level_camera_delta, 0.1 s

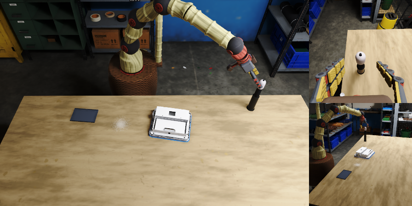R 556 892 960, 63 78 0, 2 -2 -100, 90. Base. Camera 1893, 0 75 66, 100 0 0

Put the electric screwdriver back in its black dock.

done
